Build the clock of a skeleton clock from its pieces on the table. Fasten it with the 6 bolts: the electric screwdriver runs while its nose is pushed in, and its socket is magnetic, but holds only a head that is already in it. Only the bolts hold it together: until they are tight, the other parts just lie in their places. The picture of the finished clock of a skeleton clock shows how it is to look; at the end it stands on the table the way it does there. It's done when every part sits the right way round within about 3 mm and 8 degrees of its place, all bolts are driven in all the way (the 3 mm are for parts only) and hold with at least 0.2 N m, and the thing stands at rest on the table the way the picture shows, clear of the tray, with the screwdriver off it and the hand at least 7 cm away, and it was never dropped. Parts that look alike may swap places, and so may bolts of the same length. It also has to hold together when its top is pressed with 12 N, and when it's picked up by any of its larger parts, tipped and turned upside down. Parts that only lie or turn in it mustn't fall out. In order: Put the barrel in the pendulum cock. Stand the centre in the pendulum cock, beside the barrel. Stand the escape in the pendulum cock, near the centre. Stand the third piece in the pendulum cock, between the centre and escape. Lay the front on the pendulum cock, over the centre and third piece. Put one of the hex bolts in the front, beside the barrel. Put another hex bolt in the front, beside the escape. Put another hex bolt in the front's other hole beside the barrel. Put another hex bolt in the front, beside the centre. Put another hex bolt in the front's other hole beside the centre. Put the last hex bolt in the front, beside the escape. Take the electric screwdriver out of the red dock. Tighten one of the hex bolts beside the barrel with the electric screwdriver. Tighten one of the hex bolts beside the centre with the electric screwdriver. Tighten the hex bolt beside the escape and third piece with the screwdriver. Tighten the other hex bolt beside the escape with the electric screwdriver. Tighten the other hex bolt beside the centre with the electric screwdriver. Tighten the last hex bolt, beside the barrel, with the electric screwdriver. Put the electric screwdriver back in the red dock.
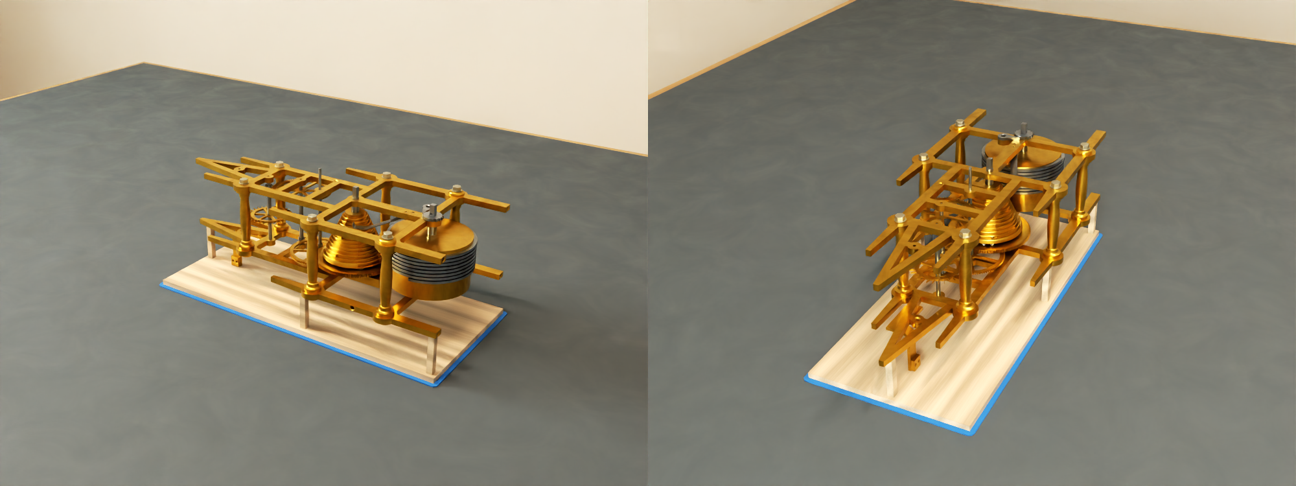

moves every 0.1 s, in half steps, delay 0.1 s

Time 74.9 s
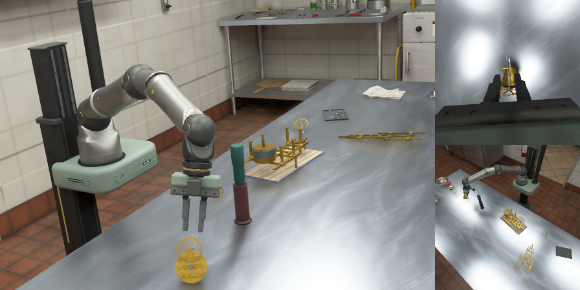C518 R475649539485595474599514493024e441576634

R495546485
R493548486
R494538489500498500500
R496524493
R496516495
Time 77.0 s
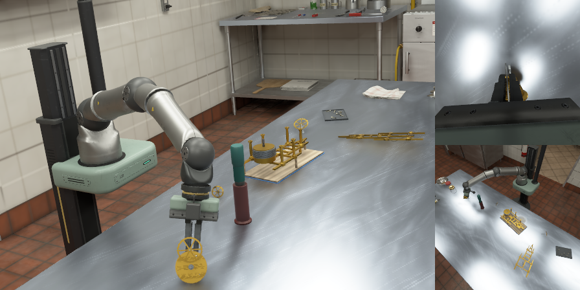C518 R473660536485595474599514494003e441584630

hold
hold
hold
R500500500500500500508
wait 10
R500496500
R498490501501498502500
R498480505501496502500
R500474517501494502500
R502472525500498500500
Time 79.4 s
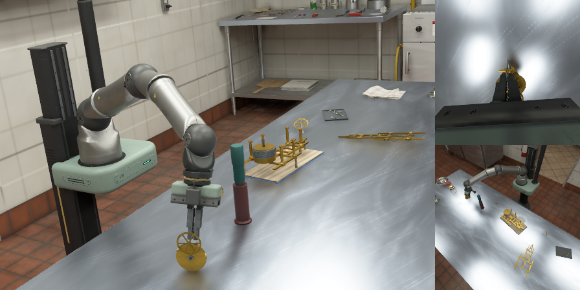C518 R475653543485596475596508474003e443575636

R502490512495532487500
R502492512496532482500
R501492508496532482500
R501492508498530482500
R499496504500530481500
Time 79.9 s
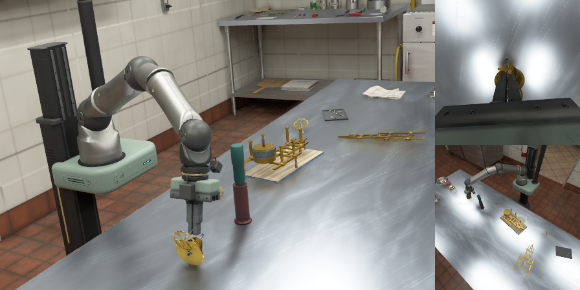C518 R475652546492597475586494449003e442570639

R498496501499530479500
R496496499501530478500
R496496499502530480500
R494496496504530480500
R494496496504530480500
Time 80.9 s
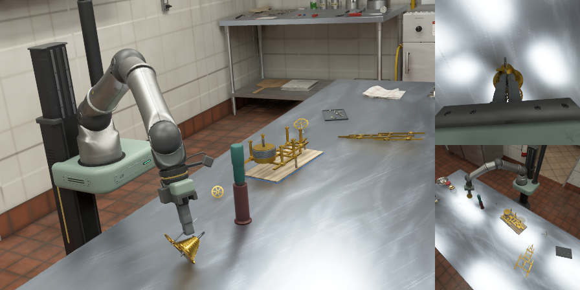C518 R472651544519596480537474411003e433564636

R486504496509528478500
R485504501511526477500
R484506501513524476500
R482508504513522476500
R480510509514520474500
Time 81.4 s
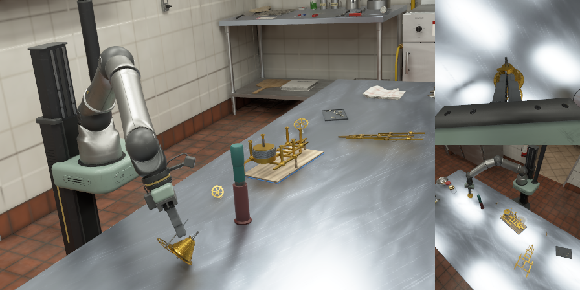C518 R467651543535592483509479403003e424561633

R480510515514514472500
R477512519511504471500
R477512520507494470500
R481514517501484472500
R486510513493478475500
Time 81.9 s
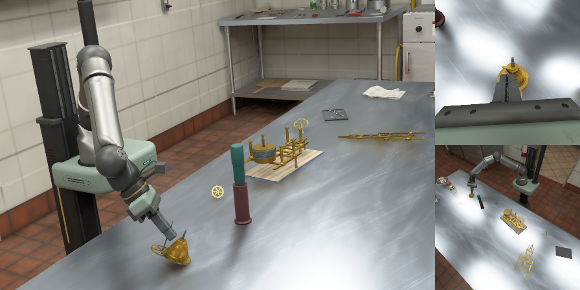C518 R461655548560580491506485401003e408559628

R487508511490474476500
R489506510488476479500
R490504508490478482508
R492502507489482487500
R493502504492488490500
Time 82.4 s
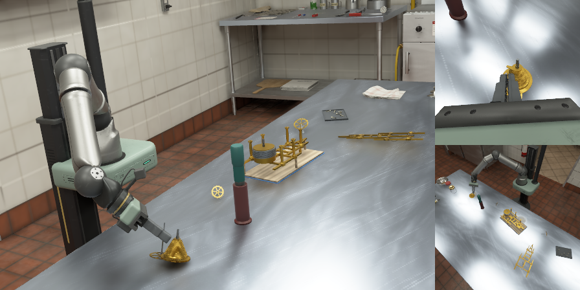C518 R459657550573568497521474406003e396563622

hold
R498498501499498498500
R498498501
hold
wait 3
R500502500498500501523
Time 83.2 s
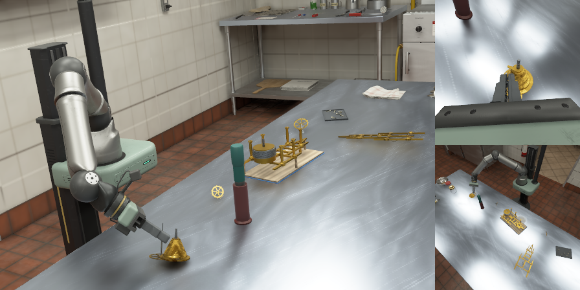C518 R458657551575566499522473406003e395564622

hold
hold
hold
R498498501
R492494501
R485484501
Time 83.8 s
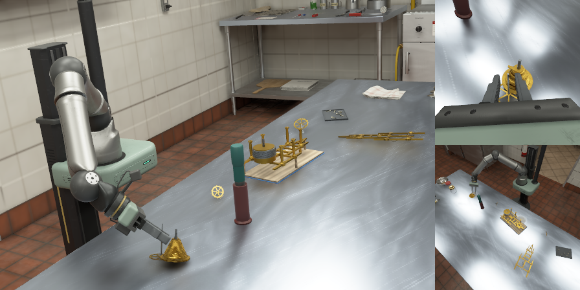C518 R457656551575566498522472407026e395563622

R478466499
R474454498
R478460499
R488472502
hold
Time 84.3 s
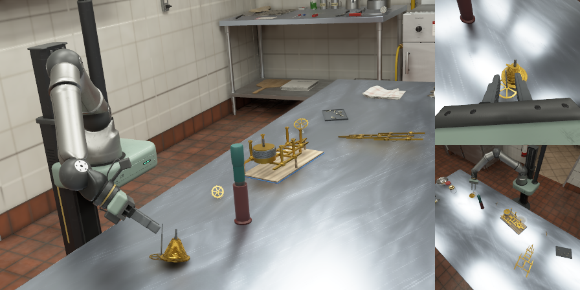C518 R452647551575566498522472407026e392557626

hold
R500500500
hold
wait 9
R500494500
R500482500
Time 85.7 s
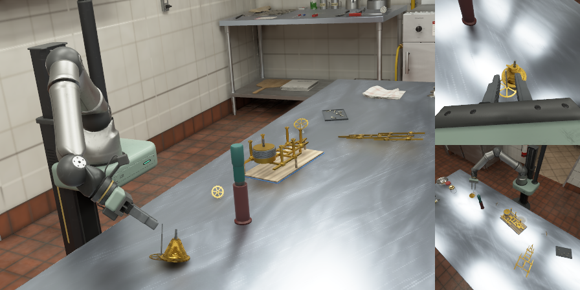C518 R452647551575566498522472407026e392557626

R504468501494498506500
R512458504484492516500
R517464507473484526500
R518480504465478535500
R518494504463472540500
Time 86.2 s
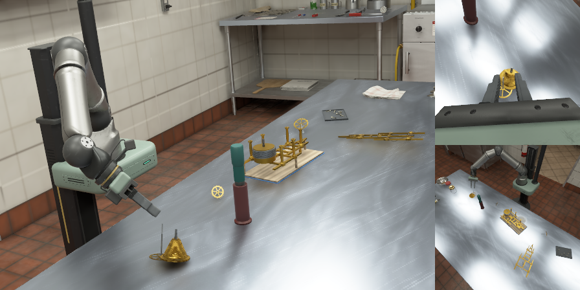C518 R455638552565576493535463414026e399549634

R516500505465468539500
R514502504467466541500
R514502504470464542500
R516498505473464543500
R515500506477462544500
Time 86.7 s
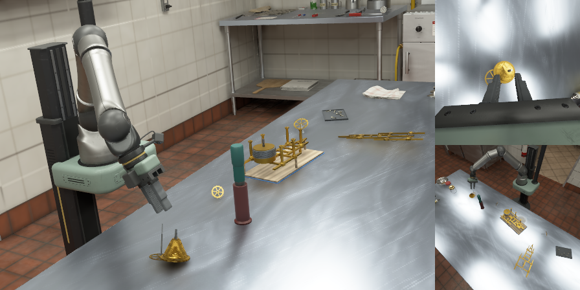C518 R459638553533593482577463448026e413545642

R517500507479460545500
R517500507481460544500
R517500507487464542500
R515500506491470537500
R512500504493476530500
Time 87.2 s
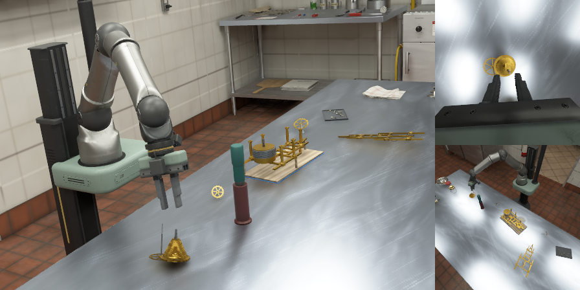C518 R464638555505597474598490481026e427547647

R507498502496484518500
R503500501499492509500
R500500500499498504500
hold
hold
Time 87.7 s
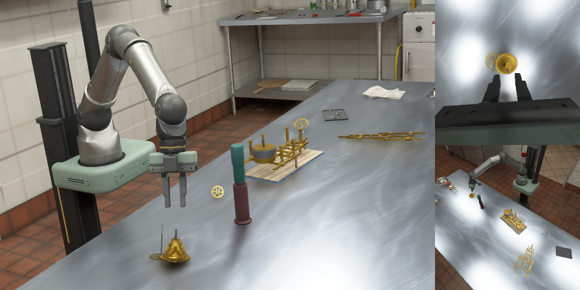C518 R465638555496596472600502491026e431549648

hold
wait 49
R500502500500502500500
R501506496500506500500
R501514489500514500500
R500524483500526500500
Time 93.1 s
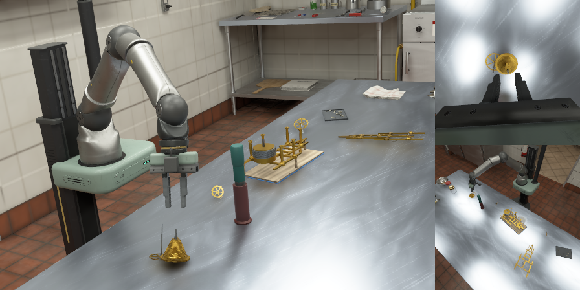C518 R465639554495596472599502488026e432550647

R499532477500532500500
R498536475500532500500
R497536478500526500500
R497532484500514500500
R497524491
